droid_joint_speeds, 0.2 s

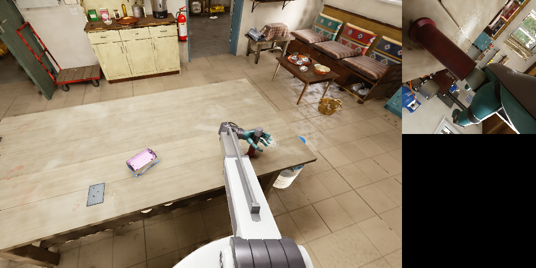R joints 16 70 192 -76 -94 17, 537 -356 136, -88 -47 -11, 48 -86 -18, 50, tips 21 11 123, 22 71 121, 4 82 122, -12 91 120, -28 94 102. Torso joints 685. Base. Camera 31 149 905, 65 -19 -73, -27 -96 0

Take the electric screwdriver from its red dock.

[0.00, 0.00, 0.000, 0.00, 0.00, 0.00, 1.00, 0.022, 0.126, -0.064, -0.010, -0.071, -0.153, 0.004, -0.142, -0.164, 0.015, -0.233, -0.202, 0.031, -0.258, -0.112, 0.000, 0.000, 0.000, 0.00]
